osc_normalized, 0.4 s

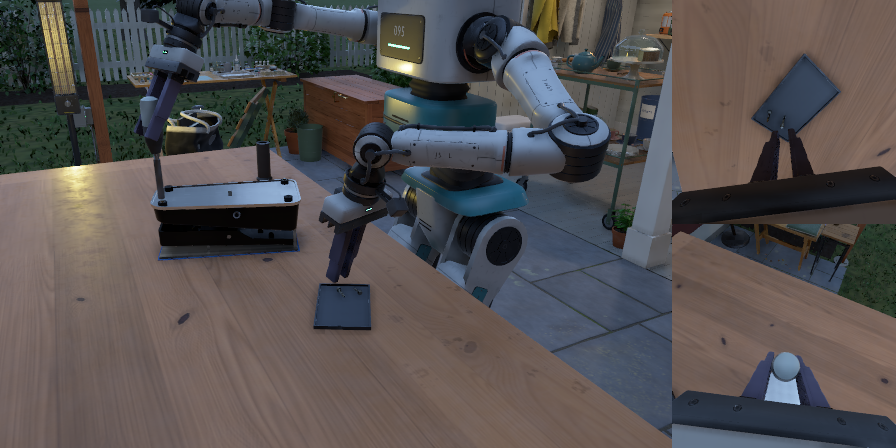R 698 20 1030, 47 18 -86, 36 -93 0, 37. L 412 300 806, 14 -24 -96, 91 42 3, 17. Base. Camera 754 1157 1282, -34 -86 -38, -93 37 0

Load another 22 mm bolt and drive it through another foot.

[0.000, -0.002, 0.100, 0.000, 0.000, 0.000, 1.00, -0.007, 0.067, -0.028, 0.311, 0.092, -0.469, 0.74, 0.000, 0.000, 0.000]
